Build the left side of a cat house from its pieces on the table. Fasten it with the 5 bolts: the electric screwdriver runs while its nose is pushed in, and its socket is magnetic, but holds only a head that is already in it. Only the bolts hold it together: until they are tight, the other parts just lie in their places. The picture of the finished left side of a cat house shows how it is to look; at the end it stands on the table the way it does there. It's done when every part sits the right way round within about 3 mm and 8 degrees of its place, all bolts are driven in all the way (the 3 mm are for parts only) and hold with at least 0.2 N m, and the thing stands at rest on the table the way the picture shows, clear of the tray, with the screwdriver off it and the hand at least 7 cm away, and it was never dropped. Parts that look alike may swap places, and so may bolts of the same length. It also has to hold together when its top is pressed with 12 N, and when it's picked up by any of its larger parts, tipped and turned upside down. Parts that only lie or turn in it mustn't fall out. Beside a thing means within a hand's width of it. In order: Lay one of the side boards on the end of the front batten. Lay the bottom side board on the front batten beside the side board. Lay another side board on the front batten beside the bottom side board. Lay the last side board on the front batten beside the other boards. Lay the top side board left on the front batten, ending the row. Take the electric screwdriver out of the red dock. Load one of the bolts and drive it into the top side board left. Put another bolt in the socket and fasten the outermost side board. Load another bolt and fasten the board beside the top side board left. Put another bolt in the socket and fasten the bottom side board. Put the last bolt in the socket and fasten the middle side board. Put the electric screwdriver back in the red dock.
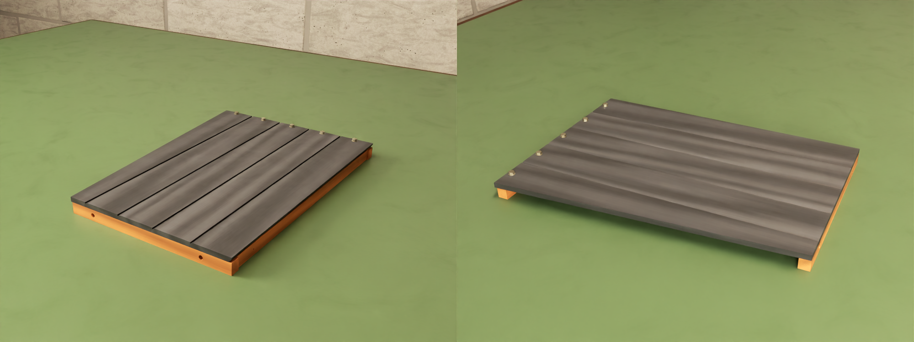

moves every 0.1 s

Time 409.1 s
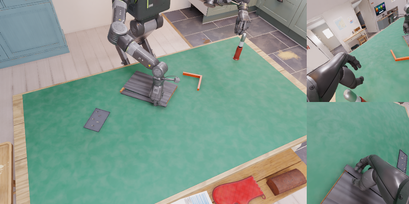C550 R508759468516592537463540416025t515527624i524566626m506566625r490540566l479539559e451675515 L639710572482593468489530595028t515474624i523432625m506432625r490460566l479461560e611703674

R473504507
R487508503
R495510501
R499510501
R501506501
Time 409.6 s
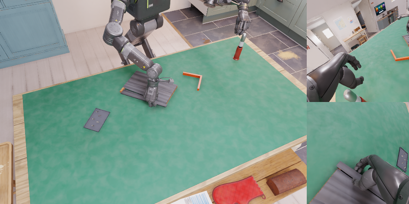C550 R503764469516591537463541417025t515527624i524566626m506566625r490540566l479539559e445676515 L639710572482593468489530595028t515474624i523432625m506432625r490460566l479461560e611703674

R501502502
R501500503
R501500504
R501500504
R501500504
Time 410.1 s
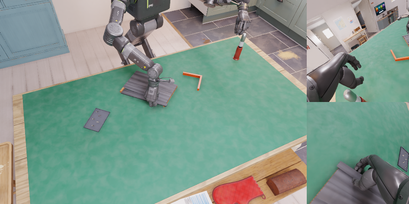C550 R504764470516591537463540416025t515527624i524567626m506567625r490540566l479539559e445676515 L639710572482593468489530595028t515474624i523432625m506432625r490460566l479461560e611703674

R501499503
R501498503
hold
hold
hold
hold
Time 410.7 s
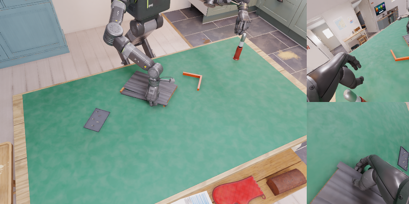C550 R505764471516591537463540416025t515527624i524567626m506567625r490540566l479539559e445676515 L639710572482593468489530595028t515474624i523432625m506432625r490460566l479461560e611703674

hold
Ri500500499
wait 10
Rm499499499
hold
hold
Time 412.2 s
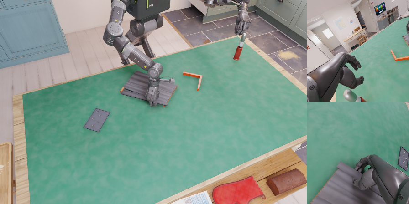C550 R505764471516591537463540416025t515527624i524567625m506567625r490540566l479539559e445676515 L639710572482593468489530595028t515474624i523432625m506432625r490460566l479461560e611703674

Ri500500501
hold
Rm501500500
hold
hold
Rm500500501
hold
hold
Rm500499500
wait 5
Rm500499499
hold
hold
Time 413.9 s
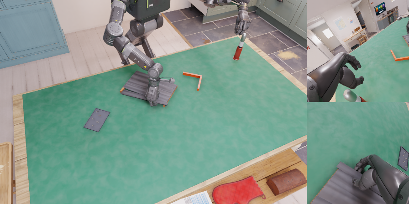C550 R505764471516591537463540416025t515527624i524567626m506567625r490540566l479539559e445676515 L639710572482593468489530595028t515474624i523432625m506432625r490460566l479461560e611703674

hold
hold
hold
hold
hold
hold
hold
hold
Rm500500501
hold
hold
hold
hold
Rm500499499
hold
hold
hold
hold
hold
hold
hold
hold
hold
hold
Rm499500500
hold
hold
hold
Rm501500500
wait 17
R499498500
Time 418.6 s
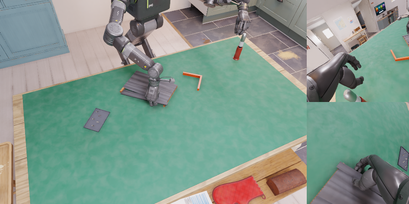C550 R505764471516591537463540416025t515527624i524567626m506567625r490540566l479539559e445676515 L639710572482593468489530595028t515474624i523432625m506432625r490460566l479461560e611703674

R498495500e500495499
R496490499
R493487500
R486487503
R474490509
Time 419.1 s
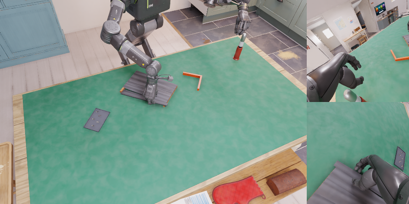C550 R501760472516592537463540416025t515527624i524567626m506567625r490540566l479539559e442673515 L639710572482593468489530595028t515474624i523432625m506432625r490460566l479461560e611703674

R462493514
R455497518
R454498518
R455499517e458492514
R455499516
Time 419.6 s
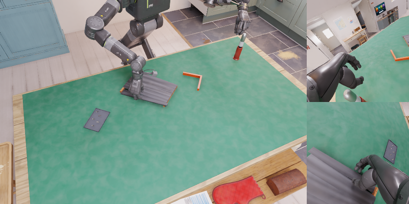C550 R479759480516592537463540416025t515527624i524567626m506567625r490540566l479539559e420670520 L638710572482593468489530595028t515474624i523432625m506432625r490460566l479461560e611703674

R457499516
R457500517
R457500518
R460501516
R470504513
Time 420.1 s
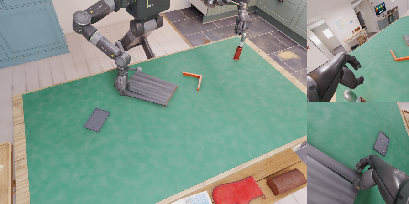C550 R458759488516592537463540416025t515527624i524567626m506567625r490540566l479539559e402668531 L638710572482593468489530595028t515474624i523432625m506432625r490460566l479461560e611703674

R482507508
R492509504
R497509501
R500508501
R500506502
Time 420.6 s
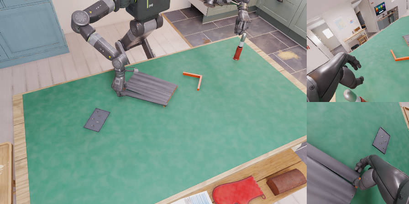C550 R455764490516591537463540416025t515527624i524567626m506567625r490540566l479539559e399669533 L638710572482593468489530595028t515474624i523432625m506432625r490460566l479461560e611703674

R501503503
R501501503
R502500504
R502499504
R502499504
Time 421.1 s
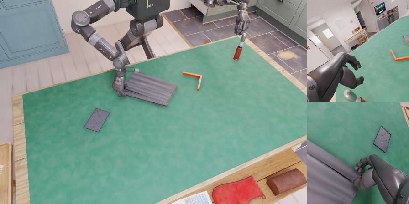C550 R456764491516591537463540416025t515527624i524567626m506567625r490540566l479539559e399669532 L638710572482593468489530595028t515474624i523432625m506432625r490460566l479461560e611703674

hold
R500499502
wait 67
R500499501
R501499502
R501499503
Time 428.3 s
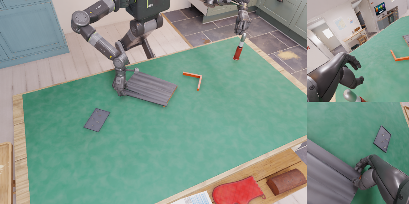C550 R456764492516591537463540416025t515527624i524567626m506567625r490540566l479539559e399669533 L638710572482593468489530595028t515474624i523432625m506432625r490460566l479461560e611703674

R501499503
R501499503
hold
hold
R500500500i500499499
hold
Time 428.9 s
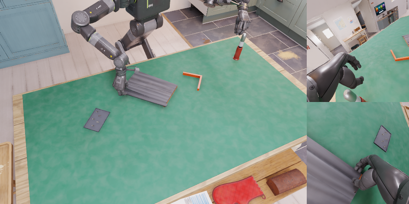C550 R456764493516591537463540416025t515527624i524567626m506567625r490540566l479539559e399669533 L638710572482593468489530595028t515474624i523432625m506432625r490460566l479461560e611703674

hold
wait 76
R500497500
R499493499
R497489500
R494487502
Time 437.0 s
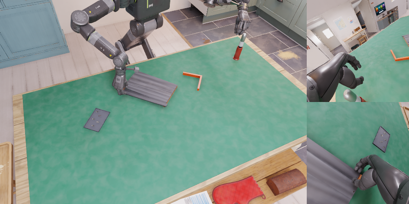C550 R456762493516591537463540416025t515527624i524566625m506567625r490540566l479539559e398668533 L638710572482593468489530595028t515474624i523432625m506432625r490460566l479461560e611703674

R488488511
R481492525
R477498532
R478503530
R485506520
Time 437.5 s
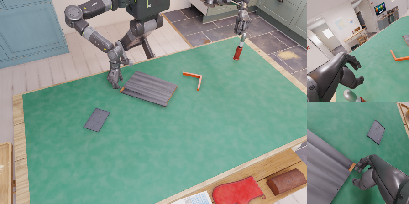C550 R446760504516592537463540416025t515527624i524566625m506567625r490540566l479539559e389666542 L638710572482593468489530595028t515474624i523432625m506432625r490460566l479461560e611703674

R493508510
R499508502
R501509499
R502507499
R502504499
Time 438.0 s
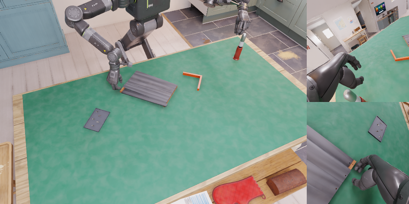C550 R446765505516591537463540416025t515527624i524566625m506567625r490540566l479539559e389667543 L638710572482593468489530595028t515474624i523432625m506432625r490460566l479461560e611703674

R502501499
R502499499
R503499499
R503498498
hold
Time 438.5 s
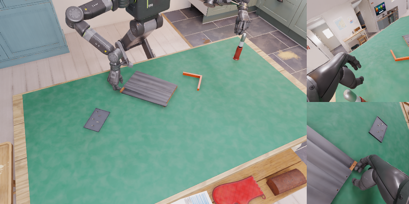C550 R447765504516591537463540416025t515527624i524566625m506567625r490540566l479539559e390667542 L638710572482593468489530595028t515474624i523432625m506432625r490460566l479461560e611703674

hold
hold
R500499500
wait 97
R501499500
hold
R502499499
R502499499
R502499499
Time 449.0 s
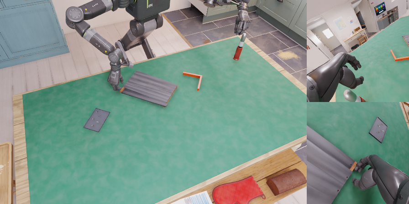C550 R447765504516591537463540417025t515527624i524566625m506567625r490540566l479539559e390667541 L638710572482593468489530595028t515474624i523432625m506432625r490460566l479461560e611703674

R503499499i500501501
hold
R502500499
hold
Ri501502500
hold
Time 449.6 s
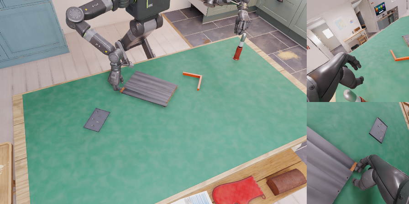C550 R448765504516592537462540416024t515527624i523566625m506567625r490540566l479539559e390667541 L638710572482593468489530595028t515474624i523432625m506432625r490460566l479461560e611703674

hold
hold
hold
Ri501502501
hold
hold
hold
hold
hold
Ri501502500
hold
hold
hold
Ri501503500
hold
Ri501503501
hold
hold
hold
Ri501501500
hold
hold
hold
hold
hold
Ri500501500
hold
hold
hold
hold
Ri500501501
hold
hold
hold
Ri501500500
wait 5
Ri500501499
hold
hold
hold
hold
Ri501500501
hold
hold
hold
hold
Ri500501500
hold
hold
hold
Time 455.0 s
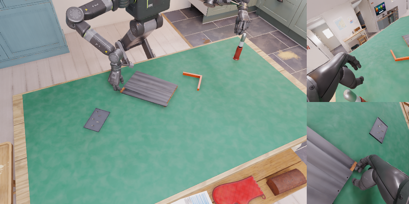C550 R448765504516592537463540416025t515527624i524567626m506567625r490540566l479539559e391667541 L638710572482593468489530595028t515474624i523432625m506432625r490460566l479461560e611703674

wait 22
Ri501501500
hold
hold
hold
hold
hold
hold
hold
hold
hold
Ri500501500
Ri500501501
hold
hold
hold
Ri500501500
hold
hold
hold
R500498500
R500495501i501501499
R500491501
R502487500
R507487497
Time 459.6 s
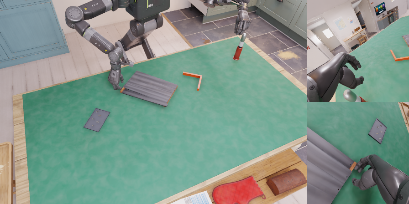C550 R448762504516592537463540416025t515527624i524567625m506567625r490540566l479539559e390667542 L638710572482593468489530595028t515474624i523432625m506432625r490460566l479461560e611703674

R519491490i499499501
R532496482e525502476
R539499476
R539500475e535502471
R539500475
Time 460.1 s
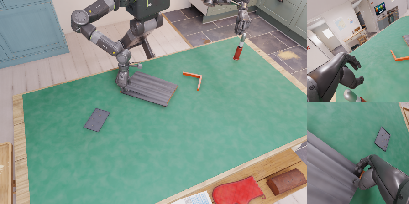C550 R463760495516591538463541417025t515527624i523567626m506567625r490540566l479539559e401668531 L638710572482593468489530595028t515474624i523432625m506432625r490460566l479461560e611702674

R540497474
R540498475
R539500476
R539499478e540503483
R539498478
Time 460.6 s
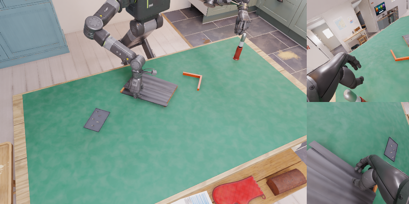C550 R483760482516591538463541417025t515527624i523567626m506567625r490540566l479539559e421670520 L639710572482593468489530595028t515474624i523432625m506432625r490460566l479461560e611703674

R539498477
R539498477
R538498478
R532500481e539505495
R521504488
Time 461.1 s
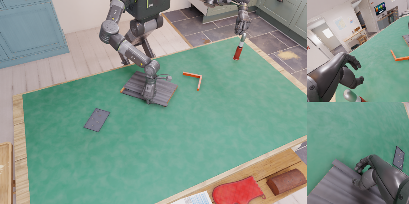C550 R502760470516591538463541417025t515527624i523566626m506567625r490540566l479539559e442673515 L639710572482593468489530595028t515474624i523432625m506432625r490460566l479461560e611703674

R510507494
R503509499
R500509500
R500507501
R501503502
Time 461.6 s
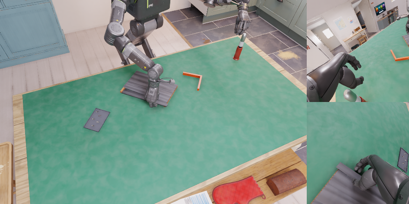C550 R505764469516591537463541417025t515527624i523566626m506567625r490540566l479539559e447676515 L639710572482593468489530595028t515474624i523432625m506432625r490460566l479461560e611703674

R501500503
R501499503
R500499503
R501499504
R501499504
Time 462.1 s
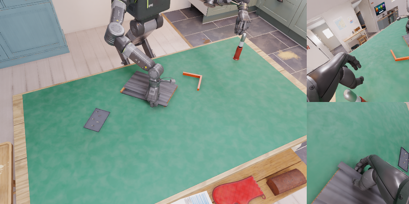C550 R505764470516591537463540416025t515527624i523567626m506567625r490540566l479539559e447676515 L639710572482593468489530595028t515474624i523432625m506432625r490460566l479461560e611703674

R501500503
hold
hold
hold
hold
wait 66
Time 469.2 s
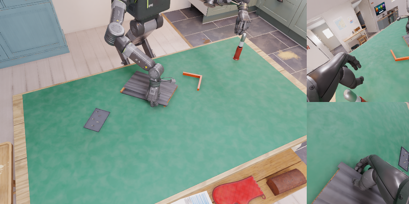C550 R506765471516591537463540416025t515527624i523567626m506567625r490540566l479539559e447676515 L639710572482593468489530595028t515474624i523432625m506432625r490460566l479461560e611703674

hold
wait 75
R499498501
R499496500
R498493500t500498500i500502499m500502500
R498490500498501500500
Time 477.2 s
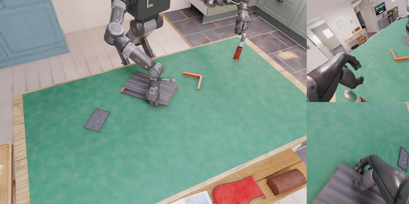C550 R505763470516591537463540416027t515526624i523567625m507568625r490540566l479539559e446676515 L639710572482593468489530595028t515474624i523432625m506432625r490460566l479461560e611703674

R499487501496503502500t500497500i500504500m500503500
R501485501494506504500t500494500i500506500m500506500
R503485500492509506500t500496500i500504500m500504500
R506487499490511508500t500492500i500507500m500508500
R508491497488512509500t500497500i500502500m500502500e524493499
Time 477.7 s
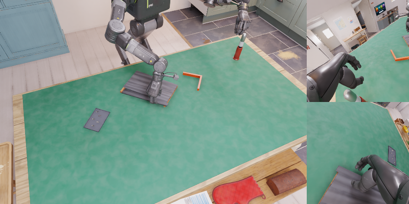C550 R507757469511597523448525418042t515518624i523575625m507576625r490540566l479539559e448672514 L639710572482593468489530595028t515474624i523432625m506432625r490460566l479461560e611703674

R511494493487512508500t500493500i500507500m500507500
R512497489487512509500t500497500i500503500m500502500
R514499487488513509500t500493500i500507500m500507500
R514502488488512508500t500498500i500502500m500502500
R511504491490510507500t500493500i500507500m500507500
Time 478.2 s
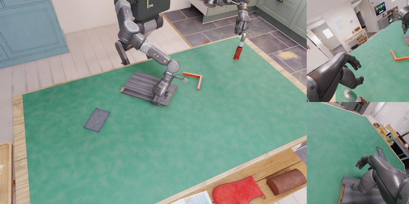C550 R513757462499600501430500429055t515512624i523582625m507582625r490540566l479539559e466673516 L639710572482593468489530595028t515474624i523432625m506432625r490460566l479461560e611703674

R508506494492507505500t500497500i500502500m500502500
R504505496496504503500t500493500i500507500m500507500
R501505498498502501500t500489500i500510500m500510500
Rt500486500i500514500m500514500
hold
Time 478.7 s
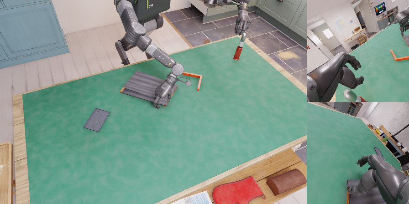C550 R514759461495600495426493433085t515497625i524597625m507596626r490540566l479539559e475678519 L639710572482593468489530595028t515474624i523432625m506432625r490460566l479461560e611703674

R499499500
hold
hold
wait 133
R498502500
R498505500
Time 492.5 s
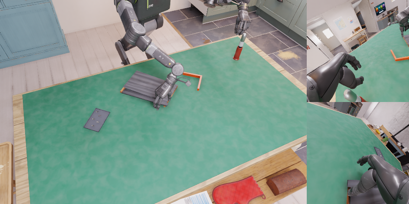C550 R514760460495600495426493433090t515494624i523599625m507599625r490540566l479539559e475678519 L639710572482593468489530595028t515474624i523432625m506432625r490460566l479461560e611703674

R498507500500499500500
R499508499
R498508498
R498508498500500500500
R497505497
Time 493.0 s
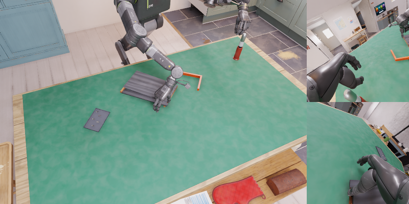C550 R514764460495600495427493432090t515494624i523599625m507599625r490540566l479539559e476681520 L639710572482593468489530595028t515474624i523432625m506432625r490460566l479461560e611703674

R497502496
R497499495
R496499495
R496499496
R496499495
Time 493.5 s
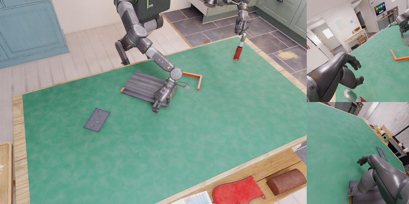C550 R513765457495600495427493432090t515494624i523599625m507599625r490540566l479539559e476682520 L639710572482593468489530595028t515474624i523432625m506432625r490460566l479461560e611703674

R496499495
R496499496
R496499496
R496499495
R497499496
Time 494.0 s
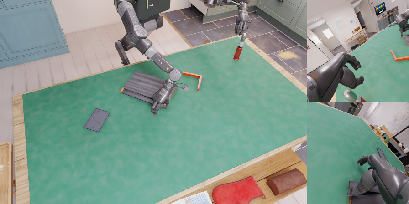C550 R511765455495600495427493432090t515494624i523599625m507599625r490540566l479539559e477683520 L639710572482593468489530595028t515474624i523432625m506432625r490460566l479461560e611703674

R497499498
R498499499
hold
hold
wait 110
R499500500
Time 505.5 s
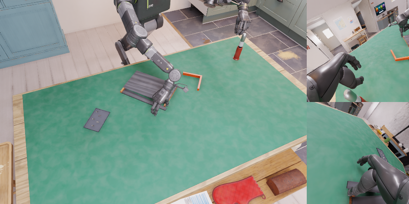C550 R511765454495600495427493432090t515494624i523599625m507599625r490540566l479539559e477683520 L639710572482593468489530595028t515474624i523432625m506432625r490460566l479461560e611703674

R499502500
R499504500
R499505500
R499505499
R498504497
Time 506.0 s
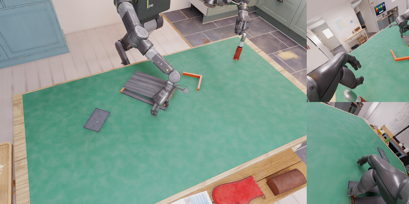C550 R511767453495600495427493432090t515494624i523599625m507599625r490540566l479539559e478685521 L639710572482593468489530595028t515474624i523432625m506432625r490460566l479461560e611703674

R496502495e507503505
R495500494
R493499493
R492500494
R491499495
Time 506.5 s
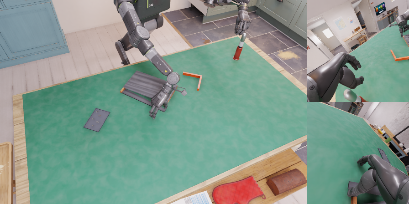C550 R509768450495600496427493432092t515493624i523599625m507599625r490540566l479539559e480686523 L639710572482593468489530595028t515474624i523432625m506432625r490460566l479461560e611703674

R489499497t501502501
R488499499t501503501
R485499502
R484499507t500503500
R481499513t499503500
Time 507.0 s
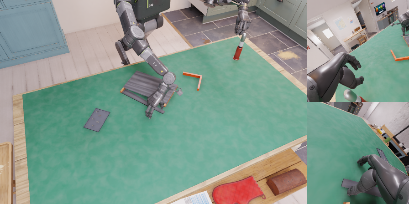C550 R502767451495600495427493432089t516495625i523599625m507599625r490540566l479539559e472684519 L639710572482593468489530595028t515474624i523432625m506432625r490460566l479461560e611703674

R480499518
R479498519e471486491
R479498518t499500500
R479498516t499498500
R478499515t500498500
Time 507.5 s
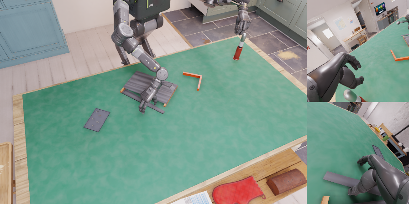C550 R492767460495600495427493432089t515495625i523599625m507599625r490540566l479539559e457678515 L639710572482593468489530595028t515474624i523432625m506432625r490460566l479461560e611703674

R477499512
R477500511
R477501511
R478501512
R478499512e481493500
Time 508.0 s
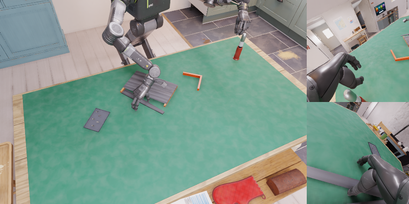C550 R481767466495600495427493432090t515494625i523599625m507599625r490540566l479539559e445675515 L639710572482593468489530595028t515474624i523432625m506432625r490460566l479461560e611703674

R477498512
R476498512
R476499511
R477499511t499500500
R479500507
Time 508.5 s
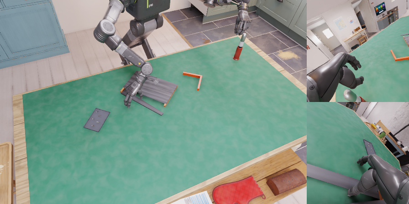C550 R470767472495600495427493432091t515493624i523599625m507599625r490540566l479539559e434673516 L639710572482593468489530595028t515474624i523432625m506432625r490460566l479461560e611703674

R483500499
R487501491t499501500
R491501487t500502500
R492500487
R492499487
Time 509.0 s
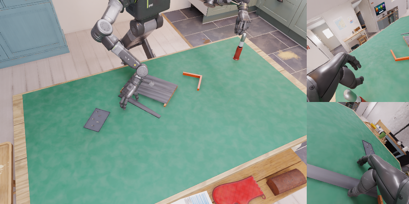C550 R464768467495600496427493432091t514493624i523599625m507599625r490540566l479539559e430673517 L639710572482593468489530595028t515474624i523432625m506432625r490460566l479461560e611703674

R493498488t501503500e502497499
R495497490
R497494494t501503500
R499490498t500500501
R501486501
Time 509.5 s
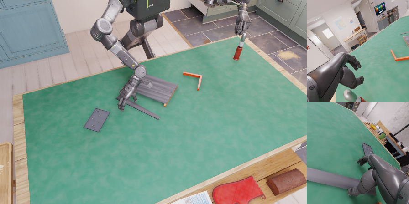C550 R463765463495600495427493432089t515495624i523599625m507599625r490540566l479539559e430671517 L639710572482593468489530595028t515474624i523432625m506432625r490460566l479461560e611703674

R502484503t500499500
R501483503
R501485503
R500489502
hold
